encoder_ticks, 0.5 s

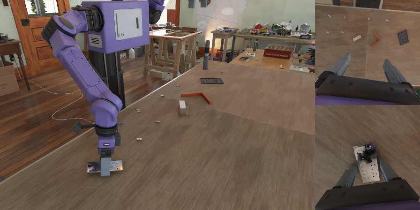R joints 92 52 45 59 -55 -66 -32, 535 -532 22, -4 -15 -99, -81 59 -6, 68. L joints 154 11 43 78 9 -108 72, 490 86 491, 0 0 -100, 0 100 0, 94. Torso joints 773. Base. Camera 1032 -851 524, -57 69 -45, 77 64 0
3091,2642,2557,2719,1425,1296,1678,68,3798,2172,2536,2931,2155,817,2872,94,773,0,0,2048

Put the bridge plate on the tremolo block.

3079,2635,2557,2710,1426,1306,1674,68,3798,2172,2536,2931,2155,817,2872,94,773,0,0,2048
